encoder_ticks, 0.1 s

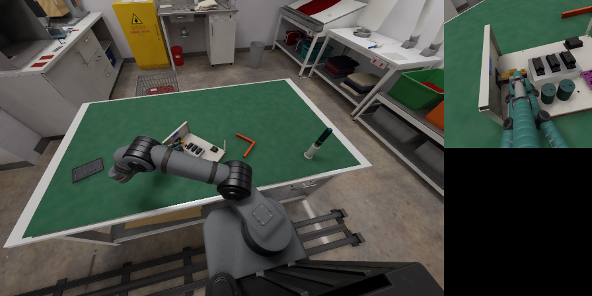R joints -25 -42 67 76 -89 100 85, 562 289 76, 64 -64 -41, -47 -76 45, 8. Torso joints 664. Base. Camera 12 153 729, 58 -13 -80, -22 -98 0
1758,1567,2809,2912,1037,3186,3014,8,664,0,0,2048

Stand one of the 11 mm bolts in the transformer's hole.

1738,1581,2839,2896,1008,3217,3018,7,664,0,0,2048
